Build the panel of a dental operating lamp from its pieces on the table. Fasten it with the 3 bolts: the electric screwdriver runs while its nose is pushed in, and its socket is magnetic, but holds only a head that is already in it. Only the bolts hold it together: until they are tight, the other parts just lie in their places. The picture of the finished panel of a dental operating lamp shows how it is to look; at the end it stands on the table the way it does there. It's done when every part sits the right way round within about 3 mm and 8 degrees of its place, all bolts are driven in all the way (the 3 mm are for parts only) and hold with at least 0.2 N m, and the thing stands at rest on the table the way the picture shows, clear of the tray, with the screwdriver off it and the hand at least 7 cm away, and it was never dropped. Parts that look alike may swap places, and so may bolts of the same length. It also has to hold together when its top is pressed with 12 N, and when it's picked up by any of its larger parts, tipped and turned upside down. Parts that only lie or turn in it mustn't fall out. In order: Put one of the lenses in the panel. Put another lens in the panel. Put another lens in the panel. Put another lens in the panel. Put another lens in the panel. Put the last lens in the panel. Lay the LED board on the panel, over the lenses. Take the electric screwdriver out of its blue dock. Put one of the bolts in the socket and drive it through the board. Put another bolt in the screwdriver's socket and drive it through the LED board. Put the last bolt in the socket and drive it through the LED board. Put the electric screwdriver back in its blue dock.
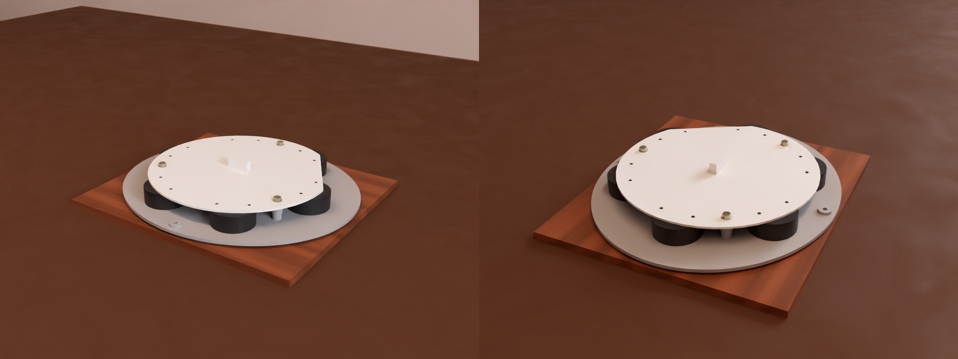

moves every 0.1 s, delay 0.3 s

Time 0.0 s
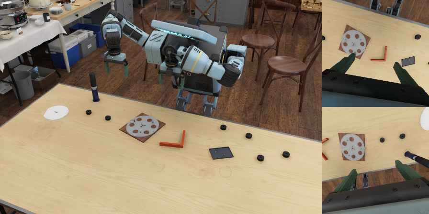C536 R436703603500600500407500538110e426648679 L513705571500600499593500463110e582677552

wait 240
R500496500 L500496500e498502500
R500489500e502488502 L500489500
R500480501499500500500e504479502 L500481501499500500500e494495503
R501475501e504472503 L501475501
R500472500e504468501 L500472501
R500473500e503468500 L500473500
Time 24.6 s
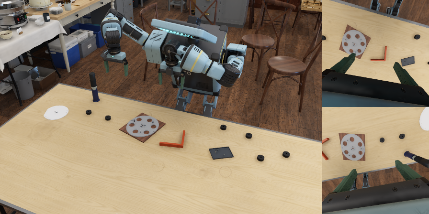C536 R436699603500600500407500538110e427643680 L513701571500600499593500463110e580676553

R500476500e502470500 L500477499
R500484500e500476499 L500484499e499491504
R500494499501500500500 L500494499501500500500
R499501499 L499501499
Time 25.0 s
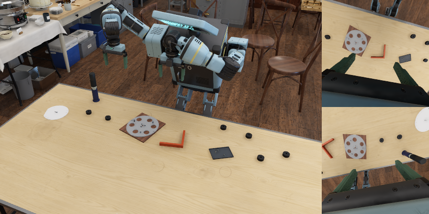C536 R436688603500600499407501538110e429633680 L513690572500600499593499463110e580667554

R499502500
R500498500
hold
hold
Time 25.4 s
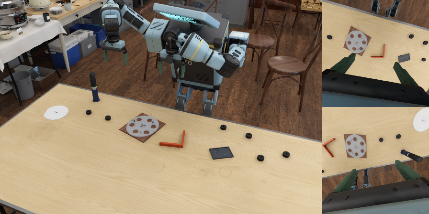C536 R436685603501600500408500538110e430627679 L513687571500600500593500463110e580665555

L500500500
hold
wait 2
B501498500
B503493500
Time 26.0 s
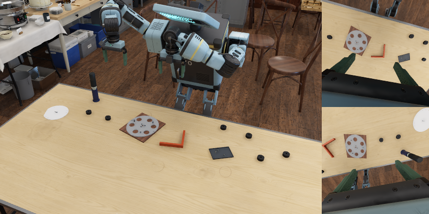C536 R436684603500600500407500538110e430627680 L513686571500600499593500463110e580665555

B506486500
B509480500
B511475500
B512470500
B513467500
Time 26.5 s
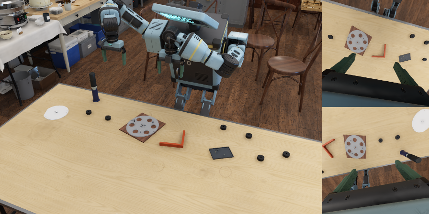C536 R433684603500600500407500538110e427627680 L510686571500600499593500463110e577665555

B514467499
B514467499
B514469500
B512472500
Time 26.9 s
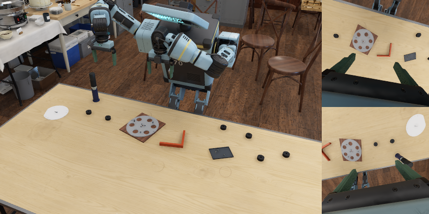C536 R419684603500600500407500538110e413627679 L496686571500600500593500463110e563665555

B510476500
B508482500
B505488500
hold
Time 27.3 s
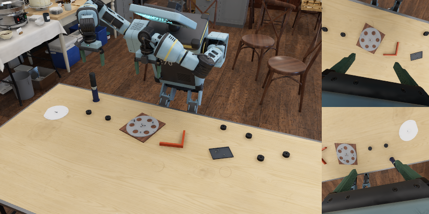C536 R403684602501600500408500538110e398627679 L480686571500600500593500462110e548665555

hold
hold
hold
hold
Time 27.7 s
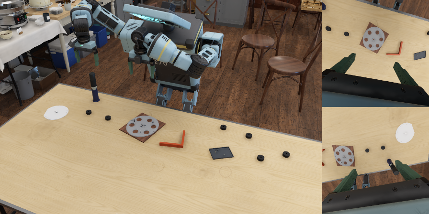C536 R397684602501600500408501538110e391627679 L474687571500600500593499462110e541665555

hold
hold
hold
hold
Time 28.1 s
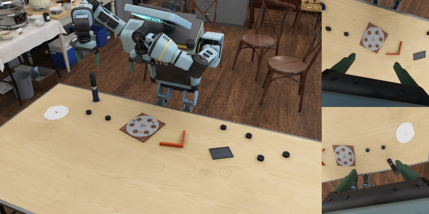C536 R398684602500600500408500538110e392627679 L474686571500600499593500462110e542665555

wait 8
L498501498499500501500
L496501496499500503500
L494501494498500505500
L492502491497500506500
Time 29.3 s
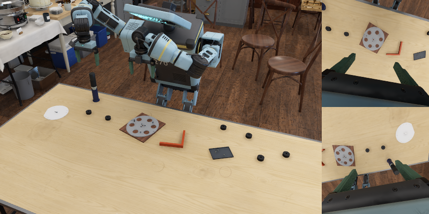C536 R398684602500600500408500538110e392627679 L474686571500600499593500462110e542665555

L489502488496500508500
L487502486495501510500
L486501484494502511500e509501496
L485499481493502512500
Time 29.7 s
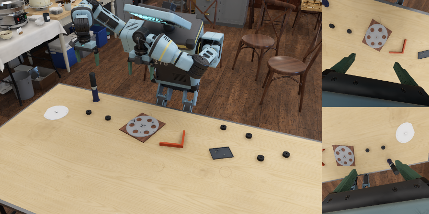C536 R398684602500600500408500538110e392627679 L472687568493600496593505462110e543666554

L483497478492502514500
L482494475490503515500e512502496
L482494473488504515500
L482490471486504516500
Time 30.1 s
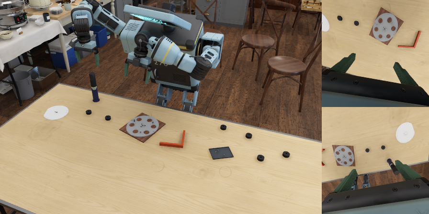C536 R398684602500600500408500538110e392628679 L465688561477597488590516459110e546667553

L482487470484505517500e515505496
L484481470481506517500
L486478471479507517500
L488476472477509516500
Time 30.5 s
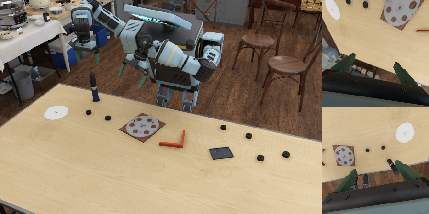C536 R398684602500600500408500538110e392628679 L457684549455585474582529451110e551669551

L490470474474510515500e519505496
L493467478472510515500
L497465484470510514500e520506497
L500464490468511512500
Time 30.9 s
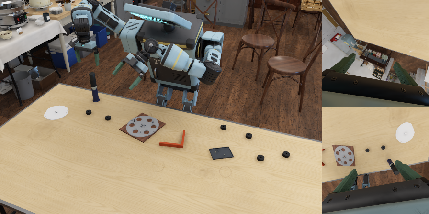C536 R398684602500600500408500538110e392627679 L450675537432560458568530433110e558672549

L503464497465512511500e522507498
L506466504463512510500
L509470512462512508500
L512474520460513506500e524507501
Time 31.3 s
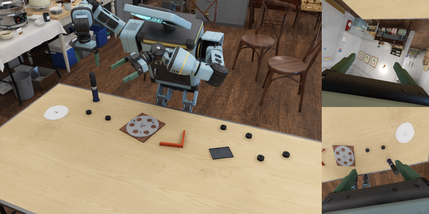C536 R398684602500600500408500538110e392627679 L448660529415523452551507414110e567674548

L514481527459513504500
L516490534458513503500
L517501538458513501500
L518509541458514499500
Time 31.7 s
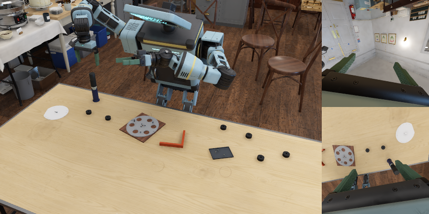C536 R398684602500600500408500538110e392627679 L452646534407487467535460415110e577677547

L520520543458514498500
L522530542458514496500e523506505
L524539540458515494500
L526548536459515492500
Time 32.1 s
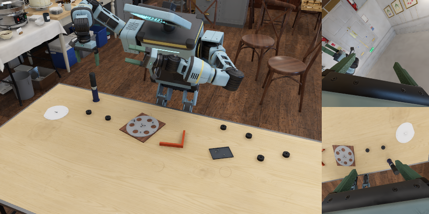C536 R398684602500600500408500538110e392627679 L461646553403474505521412457110e590681549

L528553531461515492500e521505507
L531558525462515490500e520505507
L534561519464515488500
L536561512466515487500e518503508
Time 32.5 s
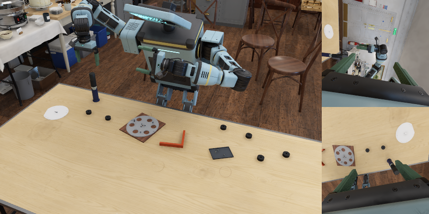C536 R398684602500600500408500538110e392627679 L472665569407496536510402516110e600683551

L539560506468516486500
L542559500470515485500e517503509
L543555495472514484500
L544551491474513484500e515502508
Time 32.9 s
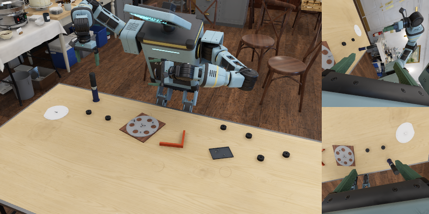C536 R398684602500600500408500538110e392627679 L486688576417530547505420559110e607684554

L545545488476512483500
L545539486479512483500e512502508
L544533484481511484500
L542529484483509484500
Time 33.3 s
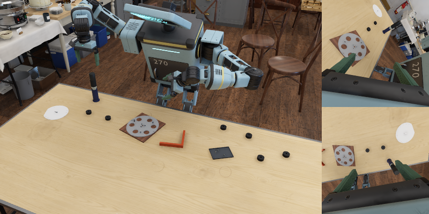C536 R398684602500600500408500538110e392627679 L505713574438567541506452587110e615685558

L540524484485508484500e509501506
L538518485486508485500
L535514486488507486500
L532511487490505487500
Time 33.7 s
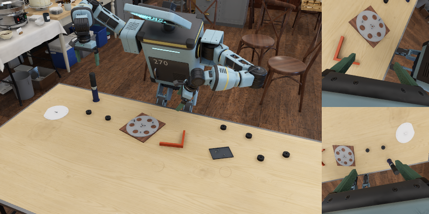C536 R398684602500600500408500538110e392627679 L526730566466591523513480597110e622685563

L528508489492504489500e506502505
L523505490493503491500
L519504492494503492500
L516503494495502493500
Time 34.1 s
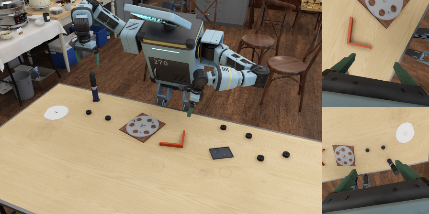C536 R398684602500600500408500538110e392627679 L541736560486599509520494598110e626685565

L512502496497502495500
L507501498498501497500
hold
hold
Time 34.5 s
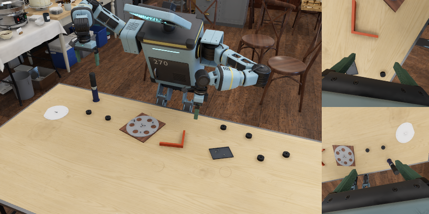C536 R398684602500600500408500538110e392627679 L549737557497600501523500597110e627685566

L500500500
hold
hold
hold
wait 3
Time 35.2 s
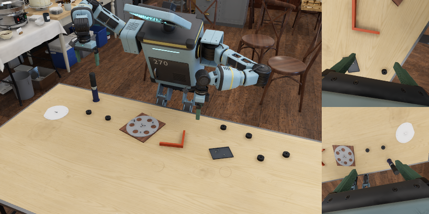C536 R398684602500600500408500538110e392627679 L551738556499600499524501597110e628685567

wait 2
R499500498499499501500
R497499497497499501500
R496498496496499502500e502498505
R495498495494498503500
R494497493493497504500e503497506
R493496492492496504500e504495507
R492494490491495505500
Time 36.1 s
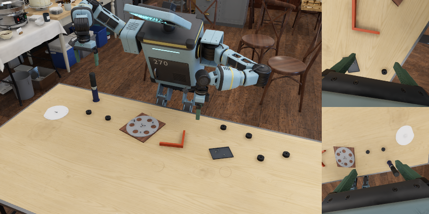C536 R396684601498600495407500536110e392627681 L551738556499600499524501597110e627685567

R491493489490495506500e503496509
R489491488489494507500e505495511
R489488488487493508500e506495513
R489487488486493509500e505496515
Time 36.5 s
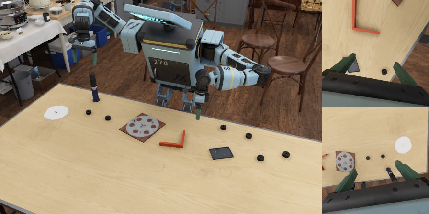C536 R393682598492598484405498531110e393626683 L551737556499600499524501597110e628685567

R489484487486492510500e505496515
R489481487485490511500e506497516
R489478488484489512500e506498518
R490474489484488514500e506499519
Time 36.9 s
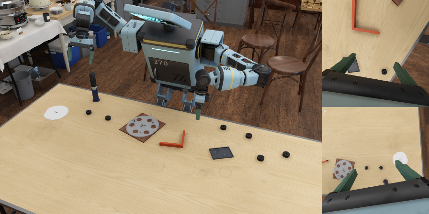C536 R388676592482591462403490521110e396623690 L551737556499600499524501597110e628685567

R491471490483487516500e506500520
R492468491483485518500e506502522
R495465493482484520500e505503523
R498463496482483522500e505505523
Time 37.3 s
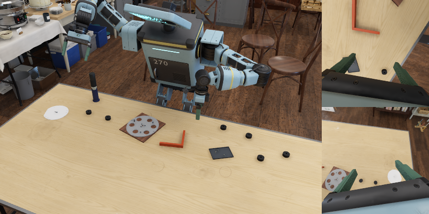C536 R384668587475577441403476510110e398622696 L551738556499600499524501597110e628685567

R502460499482482524500e505507524
R504460502482482526500e503511524
R507460505481482528500e499516524
R508463508480483529500e495521522
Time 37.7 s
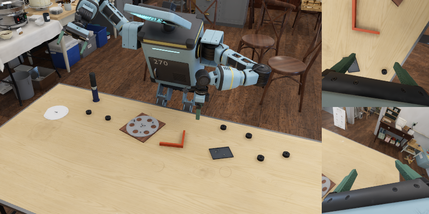C536 R381652584473550418414448497110e401624706 L551737556499600499524501597110e628685567

R508469510481484528500
R508477511483485526500
R509484510484485525500
R513491510485486525500e484531505
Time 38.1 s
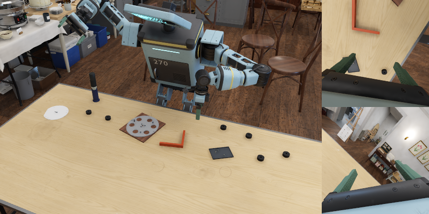C536 R384635586484514402445416497110e401630716 L551738556499600499524501597110e628685567

R517497510486486525500e482534502
R521502509486485525500
R524509508487485526500e485531495
R528514508488484526500e486530493
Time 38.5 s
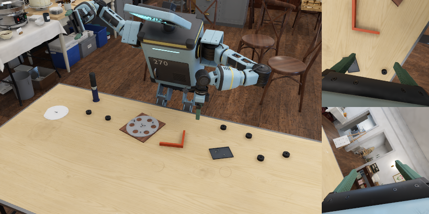C536 R389627591506488401482402511110e395643721 L551738556499600499524501597110e628685567

R531519509489483526500e486528490
R533525508489483527500e487527488
R534531508490483528500e487525485
R534536507491483527500e488524483
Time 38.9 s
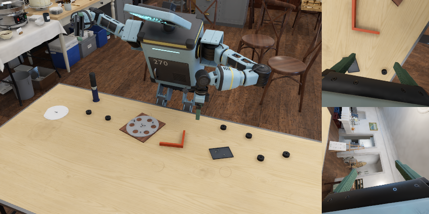C536 R401632595540478411520407532110e387660719 L551738556499600499524501597110e628685567

R533538508491482528500
R530544507493481528500e489521478
R527543507493481528500
R524546506493482527500
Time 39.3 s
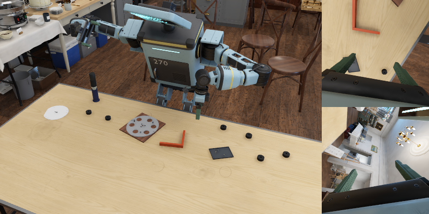C536 R414643598565487425543425551110e383668714 L550737556499600499524501597110e628685567

R520547506494482527500e492512476
R515547506495482527500e493508475 Le499499500
R510547505496482528500
R508550505496480531500
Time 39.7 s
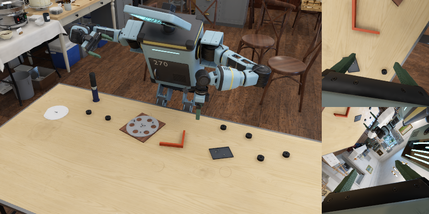C536 R427663600584512447552453571110e378676704 L551738556499600499524501597110e628686566

R502542503496482528500e496502474
R496539501498484525500
R492535500498485525500e498499476
R490532499499487524500 L500501500
